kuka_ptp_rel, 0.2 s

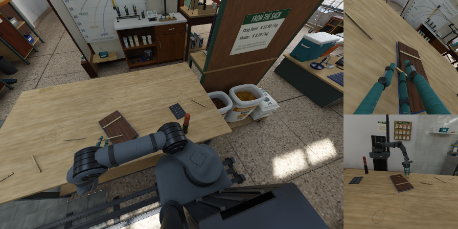R joints -37 -58 75 81 -99 79 -129, 416 512 65, 89 2 -45, 45 -14 88, 34. Torso joints 740. Base. Camera 8 149 802, 54 -16 -83, -29 -96 0

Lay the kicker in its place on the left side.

PTP_REL {A1 5.12, A2 -1.64, A3 -7.15, A4 1.73, A5 10.28, A6 -10.52, A7 6.62}
